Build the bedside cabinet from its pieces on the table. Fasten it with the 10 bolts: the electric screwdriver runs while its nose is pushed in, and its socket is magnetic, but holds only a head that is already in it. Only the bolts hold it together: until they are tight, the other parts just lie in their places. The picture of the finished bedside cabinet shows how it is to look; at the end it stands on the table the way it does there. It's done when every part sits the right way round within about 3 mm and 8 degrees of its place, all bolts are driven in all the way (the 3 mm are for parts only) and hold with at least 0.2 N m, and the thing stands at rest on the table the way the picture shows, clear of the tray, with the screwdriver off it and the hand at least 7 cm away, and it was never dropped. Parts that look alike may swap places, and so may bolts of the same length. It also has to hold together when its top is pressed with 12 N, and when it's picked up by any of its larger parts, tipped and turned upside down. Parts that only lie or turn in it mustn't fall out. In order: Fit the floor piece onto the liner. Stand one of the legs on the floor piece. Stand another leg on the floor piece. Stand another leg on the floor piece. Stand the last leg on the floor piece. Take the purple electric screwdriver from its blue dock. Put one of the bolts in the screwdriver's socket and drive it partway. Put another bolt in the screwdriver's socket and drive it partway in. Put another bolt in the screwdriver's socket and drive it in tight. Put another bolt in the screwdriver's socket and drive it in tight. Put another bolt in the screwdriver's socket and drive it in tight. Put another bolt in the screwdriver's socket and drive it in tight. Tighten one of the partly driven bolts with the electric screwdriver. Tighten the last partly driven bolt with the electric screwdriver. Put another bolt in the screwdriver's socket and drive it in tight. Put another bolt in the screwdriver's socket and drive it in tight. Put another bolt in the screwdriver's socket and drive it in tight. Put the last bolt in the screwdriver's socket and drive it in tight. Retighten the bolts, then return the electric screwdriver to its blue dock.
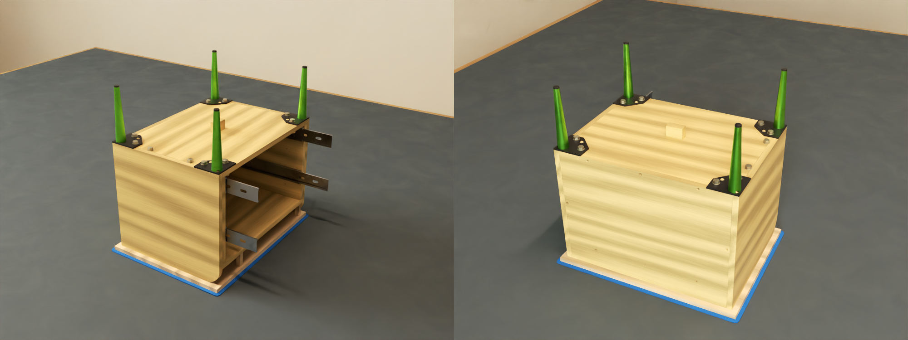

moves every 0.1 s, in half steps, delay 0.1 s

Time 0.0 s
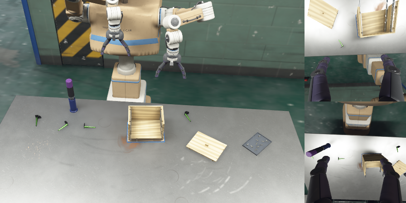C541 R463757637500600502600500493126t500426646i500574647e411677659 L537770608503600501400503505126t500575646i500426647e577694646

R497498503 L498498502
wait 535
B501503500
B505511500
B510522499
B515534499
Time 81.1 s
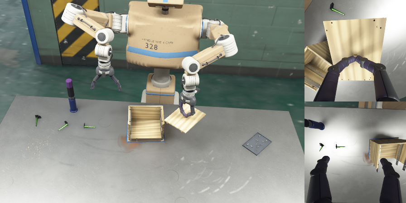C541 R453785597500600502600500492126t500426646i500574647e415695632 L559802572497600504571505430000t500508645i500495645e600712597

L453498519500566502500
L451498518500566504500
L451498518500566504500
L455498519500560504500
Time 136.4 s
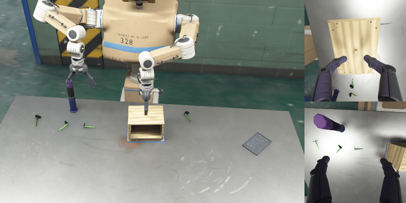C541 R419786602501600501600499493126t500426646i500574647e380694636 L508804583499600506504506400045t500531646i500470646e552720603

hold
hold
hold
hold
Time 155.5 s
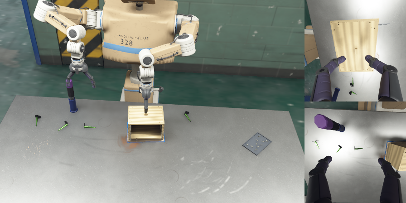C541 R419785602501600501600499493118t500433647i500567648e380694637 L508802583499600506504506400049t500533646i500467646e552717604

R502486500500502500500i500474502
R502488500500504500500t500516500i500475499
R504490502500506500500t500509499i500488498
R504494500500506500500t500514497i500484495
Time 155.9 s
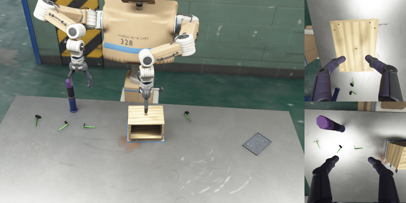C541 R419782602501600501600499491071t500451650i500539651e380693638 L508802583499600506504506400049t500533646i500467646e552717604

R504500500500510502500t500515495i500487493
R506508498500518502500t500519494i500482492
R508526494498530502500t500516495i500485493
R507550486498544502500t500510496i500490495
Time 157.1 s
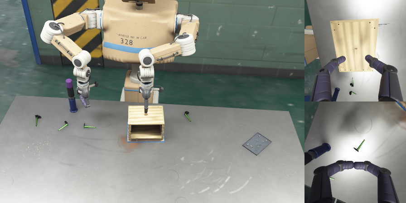C541 R420817594496600502546503411000t500490624i500504623e389716620 L508802583499600506504506400050t500533646i500467646e552716604

R507586482494562502500t500492504e523582485
R505566490496542502500
R504542498496524502500i500503500e506552500
R502516500
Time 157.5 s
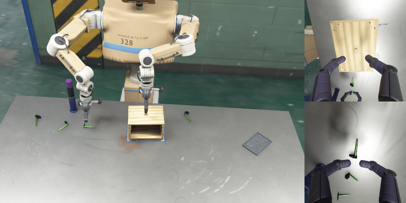C541 R422835591495600501505502400019t500481630i500517631e394731617 L508802583499600506504506400050t500533646i500467646e552717604

R500504504
hold
hold
hold
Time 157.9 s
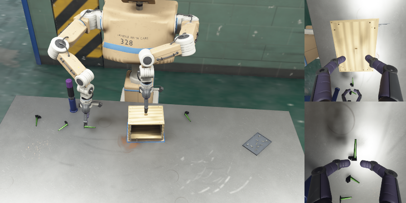C541 R422838591494600500500500400021t500481630i500519630e394734617 L508802583499600506504506400050t500533646i500467646e552717604

R502496502
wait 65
R502506502
R500520502
R500536502500502500500
R498544502
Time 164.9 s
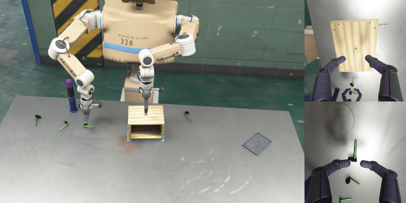C541 R422840591494600500501500400021t500481630i500519630e395736617 L508802583499600506504506400050t500533646i500467646e552717604

R500546502498500498500
R500538502
R502530504
R502522506e508526506
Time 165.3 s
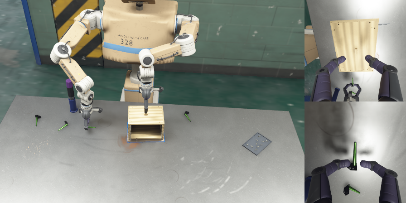C541 R421850591495600500500500400021t500481630i500519630e396742617 L508802583499600506504506400050t500533646i500467646e552717604

R502512504
R500502502
hold
hold
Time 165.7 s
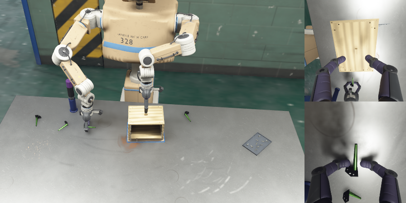C541 R421853591495600500500500400021t500481630i500519630e397746618 L508802583499600506504506400050t500533646i500467646e552716604

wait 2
R502498502
R502500500500500502500
hold
R502500502
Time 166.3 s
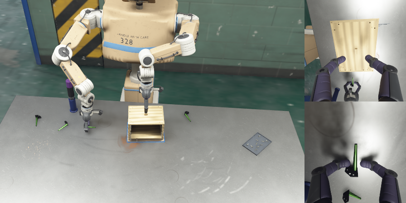C541 R421853591495600500500500400021t500481630i500519630e397746618 L508802583499600506504506400050t500533646i500467646e552716604

R502500502
R502500502
R502500502t500506500i500495500
R502502502
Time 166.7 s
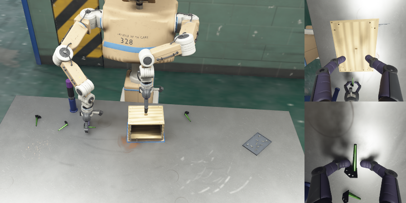C541 R421854591495600500500500400021t500481630i500518630e398746618 L508802583499600506504506400050t500533646i500467646e552716604

hold
R500500504t500502501i500496501
R500498504t500502501i500496501
Rt500502501i500496501
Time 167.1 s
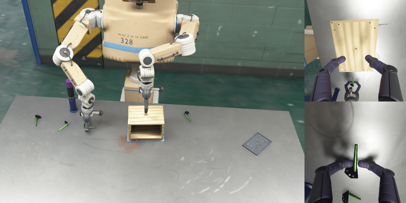C541 R421854591495600500500500400009t500487630i500513630e398747618 L508802583499600506504506400050t500533646i500467646e552716604

R500500502t500503500i500495500
Rt500500499i500498499
Rt500501498i500496497
Rt500502498i500495497
Rt500503499
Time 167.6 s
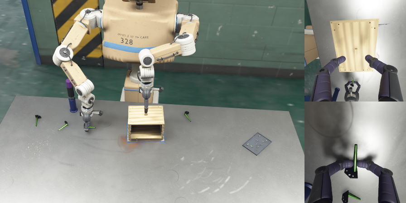C541 R421854591495600500500500400006t500488629i500510630e398747618 L508802583499600506504506400050t500533646i500467646e552716604

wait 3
Ri500495498
hold
hold
Rt500503499e480578537
hold
hold
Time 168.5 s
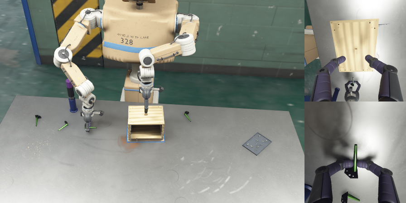C541 R423854590495600499500499400005t500489629i500510630e397750620 L508802583499600506504506400050t500533646i500467646e552716604

hold
hold
hold
hold
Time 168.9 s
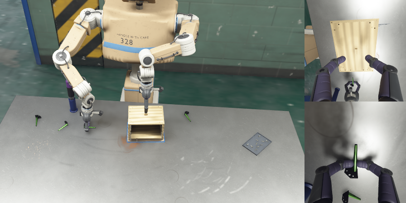C541 R421854591495600500500500400005t500489629i500510630e395756623 L508802583499600506504506400050t500533646i500467646e552716604

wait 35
R500480502 L512488505
R500456502 L526476506e522476501
R508428502500500494500e478456493 L551468513498500500500e546456503
R518414501501500484500e468436494 L573470520e567446508
R532416502502500472500e462438500 L590472525
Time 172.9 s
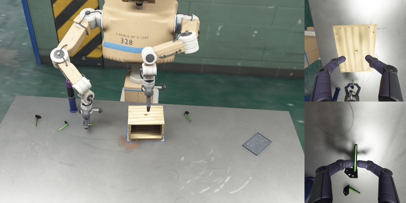C541 R422847591496600500500500400005t500489629i500510630e392752623 L513798584499600505504505400050t500534646i500467646e558712604

R548426499502500462500 L596472524500500500500e587466515
R558434496503500458500 L596472524
R560434494503500456500 L598472522500500498500e584462529
R562436494503500454500 L597472520
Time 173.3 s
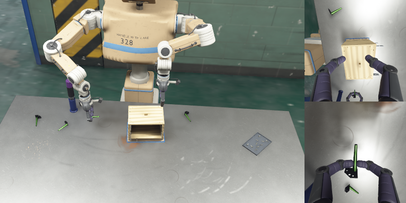C541 R431832590519598500500500400005t500489629i500510630e384743624 L531793589499600504504504400050t500534646i500467646e576703607

R560438496501500454500 L597474520500500498500
R560440496501498456500 L594474522
R562438494501498454500 L592474522498500500500e577488543
R560438492501500454500 L575478517
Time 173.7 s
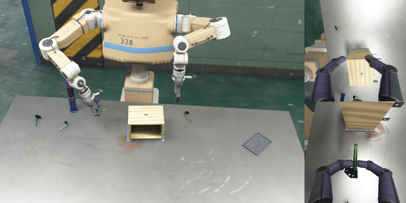C541 R445820589548588502501501400005t500489629i500510630e379743628 L551788592499600503504503400050t500534646i500467646e594699615

R562436494501500454500 L557482515
R562442494501500456500i500495498 L531490510
R564446494501500454500
R568462494501500456500
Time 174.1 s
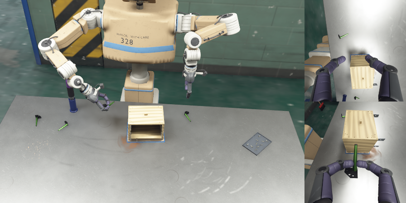C541 R459807588572569503502502400005t500489629i500510630e378745630 L563785595499600502504502400050t500534646i500467646e605697622

R576478493501500456500t500504498
R586490493501500454500
R590496493499500454500i500494497
R584502495499500456500
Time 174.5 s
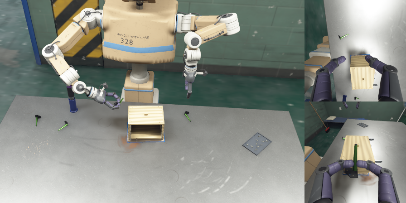C541 R475802586590543504503503400004t500489629i500510630e383755630 L563785595499600503504503400050t500534646i500467646e605697622

R578508495499502456500
R558524496502502460500
R538542500500502464500
R518550501500502472500
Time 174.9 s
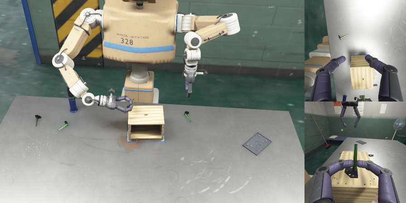C541 R492803584599515504504502400004t500489629i500510630e395767629 L563785595499600503504503400050t500534646i500467646e605697622

R506546502501502480500
R500530502499500488500
R500512504
hold
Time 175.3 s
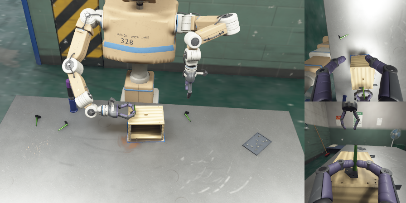C541 R494812584600499504504502400004t500489629i500510630e406773629 L563785595499600503504503400050t500534646i500467646e605697622

hold
hold
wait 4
Rt500503499
hold
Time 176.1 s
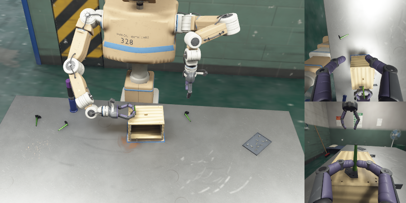C541 R494812584600499504504502400004t500489629i500510630e407773629 L563785595499600503504503400050t500534646i500467646e605697622

hold
hold
hold
hold
hold
hold
hold
hold
hold
hold
Rt500504498
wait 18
Ri500495498
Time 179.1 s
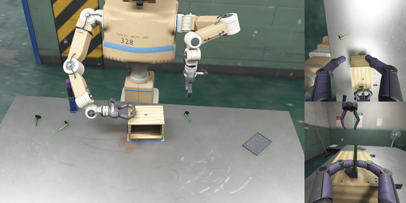C541 R494812584600499504504502400004t500489630i500509630e407773629 L563785595499600503504503400050t500534646i500467646e605697622

hold
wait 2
Ri500494497
R498498502
R498502502
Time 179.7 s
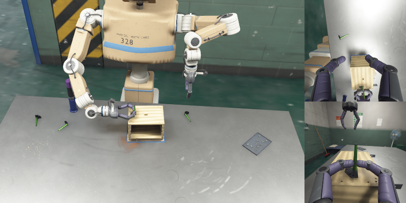C541 R494812584600499504504502400004t500489630i500510631e407773629 L563785595499600503504503400050t500534646i500467646e605697622

R498504504
R500502504
R500500504
R500500504
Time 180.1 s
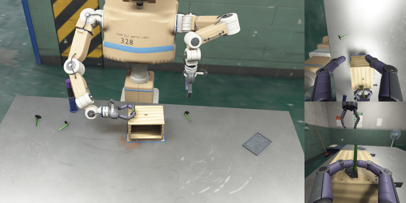C541 R494813584600499504504502400004t500489630i500510631e408773629 L563785595499600503504503400050t500534646i500467646e605697622

hold
R498500502
hold
hold
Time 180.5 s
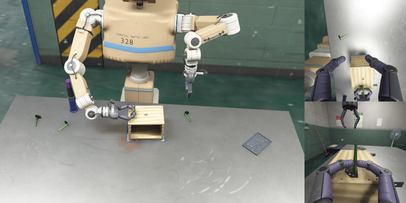C541 R494814584600498504504502400004t500489630i500510631e408773628 L563785595499600503504503400050t500534646i500467646e605697622

hold
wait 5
Re518502495
hold
R500498504
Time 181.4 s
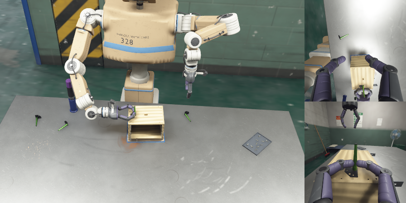C541 R494814584600499504504501400004t500489630i500509630e409773628 L563785595499600503504503400050t500534646i500467646e605697622

Ri500494497
hold
hold
hold
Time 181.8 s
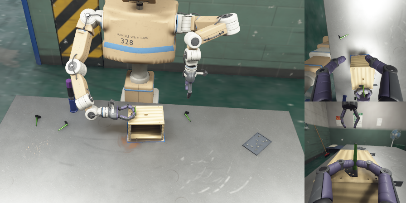C541 R494814583600499504504502400004t500489630i500509631e410773628 L563785595499600503504503400050t500534646i500467646e605697622

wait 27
Rt500502499i500497498
Rt500499500i500501500
Rt500497500i500502500
Rt500495500i500504500
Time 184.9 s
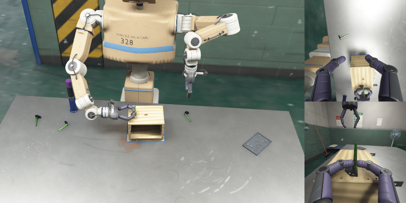C541 R494814584600499504504502400004t500489630i500510631e410773628 L563785595499600503504503400050t500534646i500467646e605697622

Rt500492500i500510500
hold
Rt500496500
hold
